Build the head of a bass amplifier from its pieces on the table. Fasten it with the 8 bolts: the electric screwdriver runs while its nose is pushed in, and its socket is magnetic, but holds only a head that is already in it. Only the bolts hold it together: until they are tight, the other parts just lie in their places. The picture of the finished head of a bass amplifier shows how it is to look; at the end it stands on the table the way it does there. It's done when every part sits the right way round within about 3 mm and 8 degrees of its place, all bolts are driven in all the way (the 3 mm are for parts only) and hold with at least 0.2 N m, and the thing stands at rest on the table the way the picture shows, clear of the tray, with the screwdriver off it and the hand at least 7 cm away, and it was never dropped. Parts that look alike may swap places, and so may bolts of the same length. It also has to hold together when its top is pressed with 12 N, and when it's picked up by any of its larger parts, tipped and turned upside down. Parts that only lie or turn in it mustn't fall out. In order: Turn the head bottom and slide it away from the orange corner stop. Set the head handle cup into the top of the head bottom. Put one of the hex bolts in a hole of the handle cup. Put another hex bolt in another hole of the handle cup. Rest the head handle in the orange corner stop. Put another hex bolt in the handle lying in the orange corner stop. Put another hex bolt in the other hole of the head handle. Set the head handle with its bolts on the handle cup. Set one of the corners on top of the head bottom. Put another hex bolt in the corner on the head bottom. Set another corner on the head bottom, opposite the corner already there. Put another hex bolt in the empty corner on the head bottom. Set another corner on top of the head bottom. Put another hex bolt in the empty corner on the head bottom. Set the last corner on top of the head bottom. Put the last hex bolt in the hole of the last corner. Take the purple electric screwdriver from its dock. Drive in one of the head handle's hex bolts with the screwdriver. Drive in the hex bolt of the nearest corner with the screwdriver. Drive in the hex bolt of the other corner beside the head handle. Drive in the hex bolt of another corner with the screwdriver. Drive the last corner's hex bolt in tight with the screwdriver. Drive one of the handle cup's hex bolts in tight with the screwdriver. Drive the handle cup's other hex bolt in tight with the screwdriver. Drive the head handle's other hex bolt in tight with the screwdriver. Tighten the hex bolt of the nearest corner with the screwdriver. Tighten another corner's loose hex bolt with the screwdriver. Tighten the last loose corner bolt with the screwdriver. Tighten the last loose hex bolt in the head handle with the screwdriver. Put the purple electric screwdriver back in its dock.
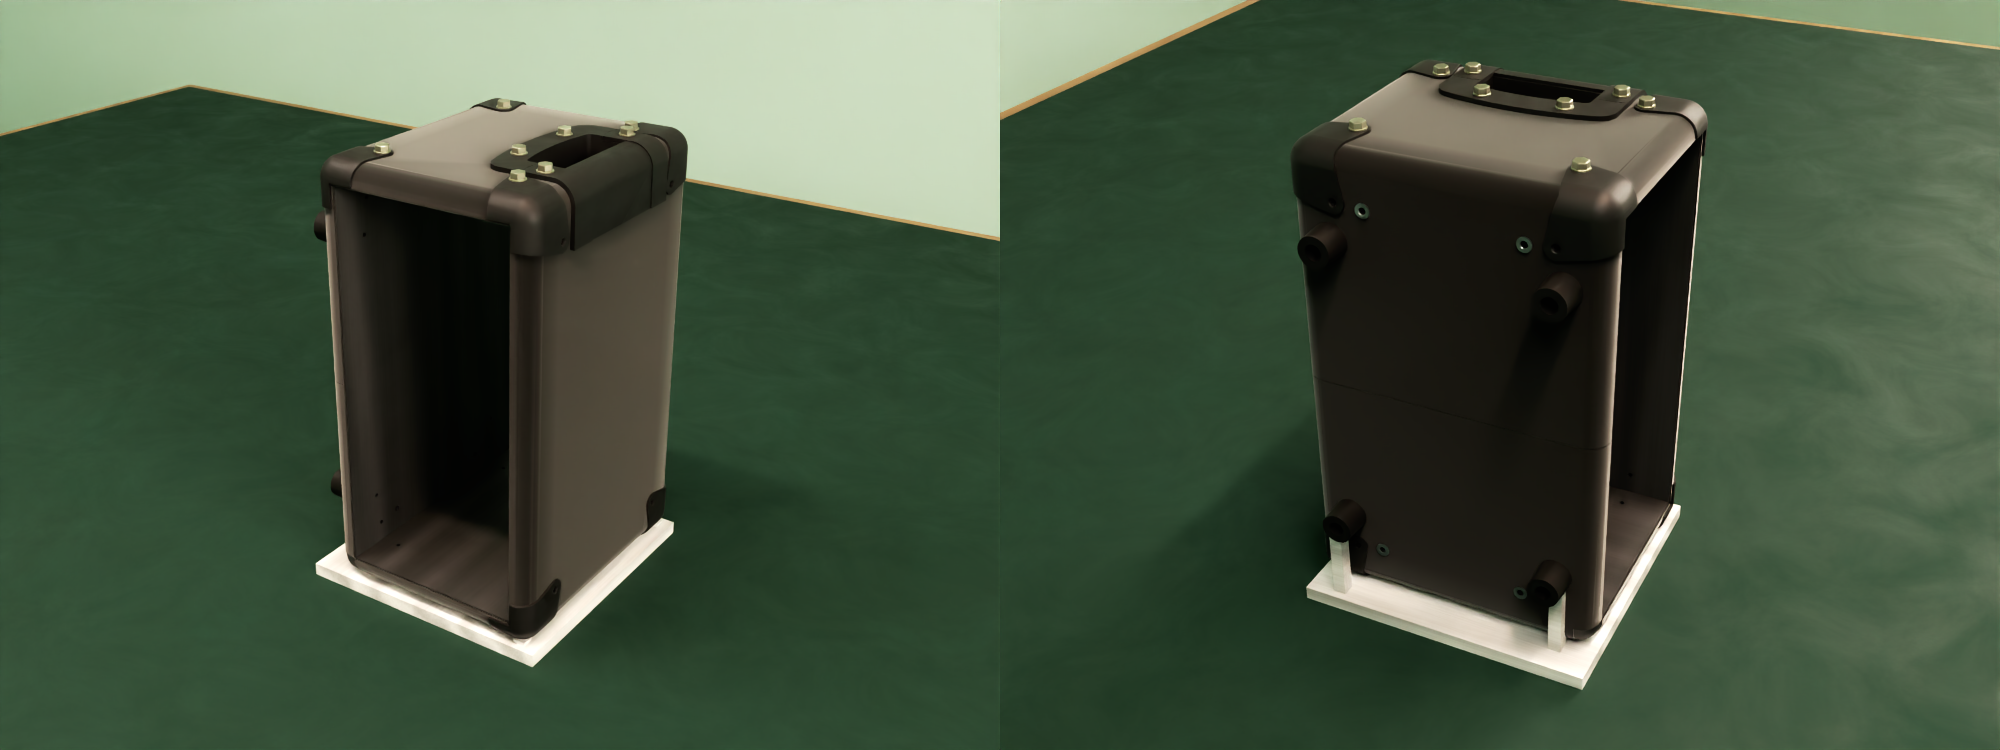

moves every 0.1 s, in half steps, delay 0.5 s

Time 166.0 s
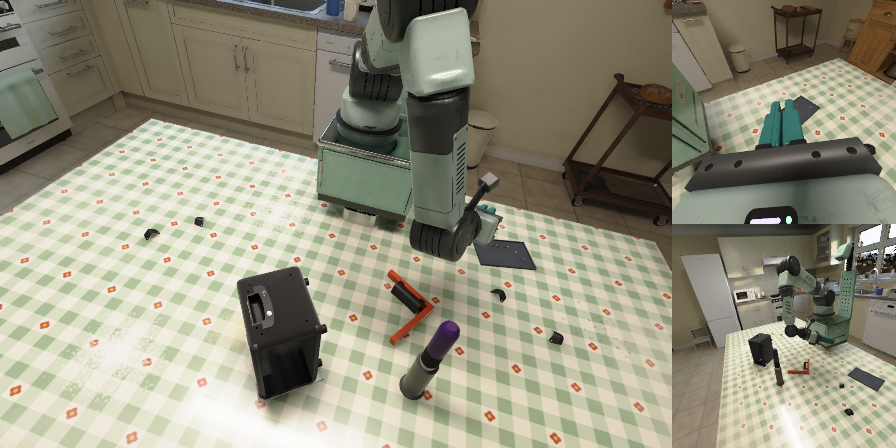C545 R590612378573532560567482428006e526517366

R464594469507546509500e441586490
R479590475507538509500
R490578483507528507500
R499558490505516505500
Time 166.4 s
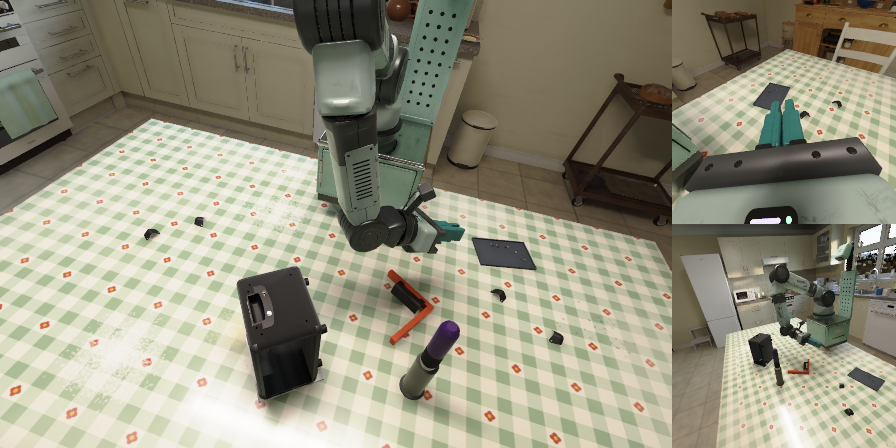C545 R575622371593528522528480406006e503526365

R503536494
R502518498502502502500
hold
hold
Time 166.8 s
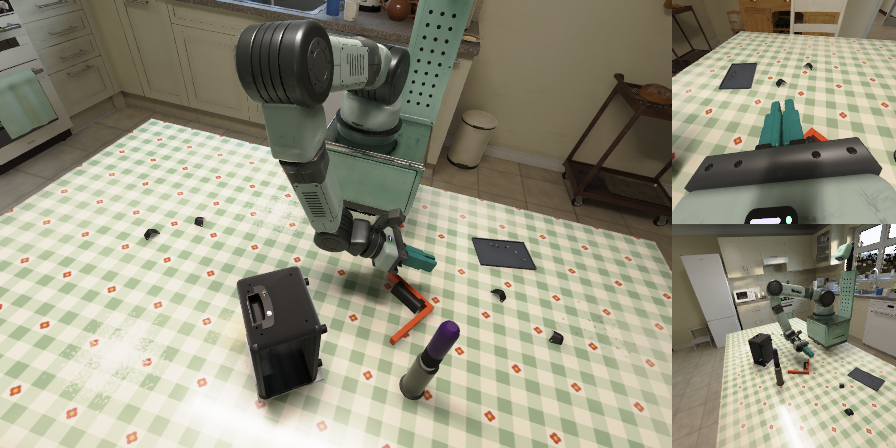C545 R567641364594532490496484401006e489544364

hold
hold
hold
hold
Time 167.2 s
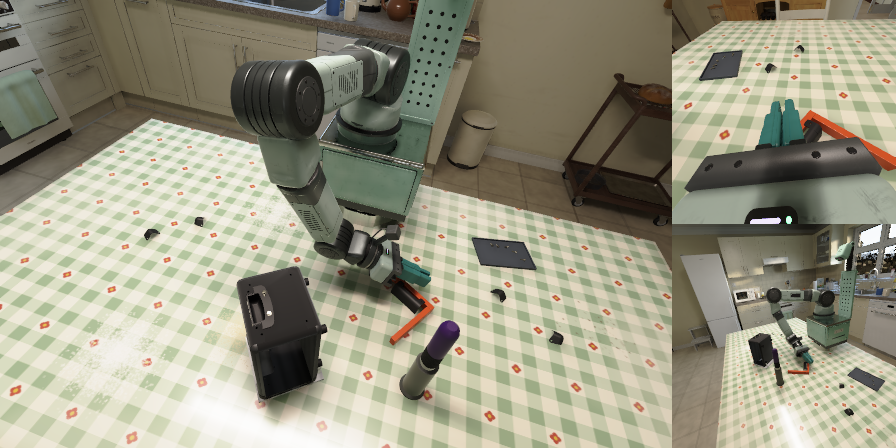C545 R567650363592535484489486402006e487553362

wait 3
R501502494
R499506474498500500500
R496510453
R496510451
R498506469500502500500
R499502490
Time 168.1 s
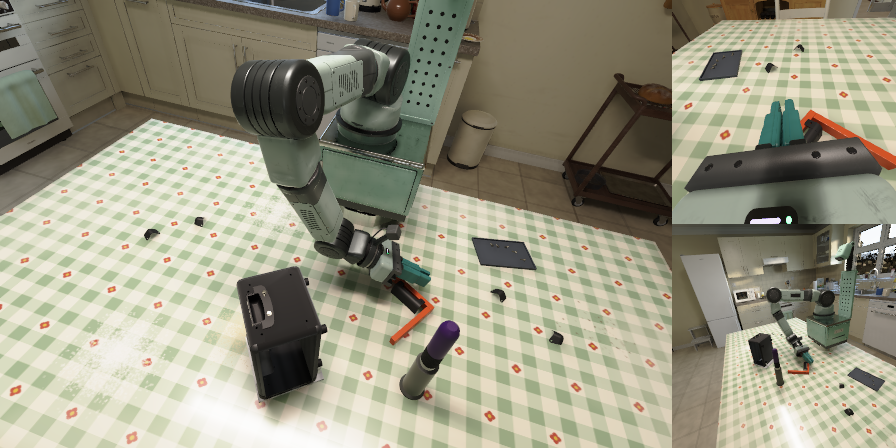C545 R567650363592535484488486402006e487553362

hold
hold
hold
hold
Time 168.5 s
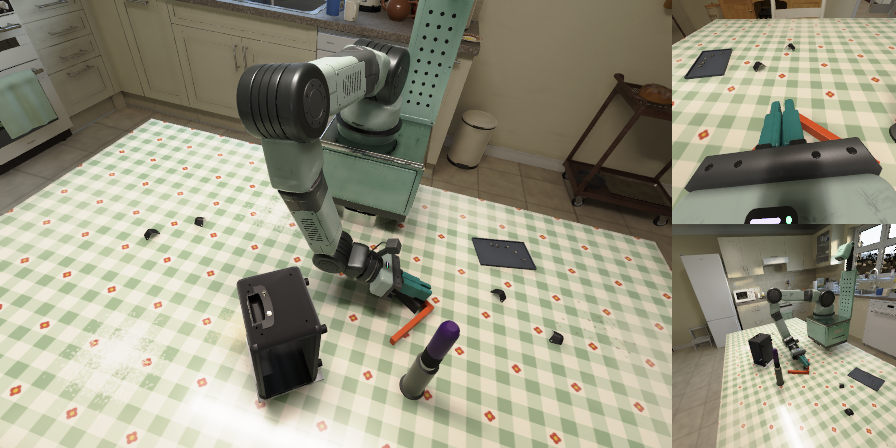C545 R566652354592535484489486402006e489553361

hold
hold
R500504500498500502500
R500508500496500503500
R500508500495500505500
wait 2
R500500500
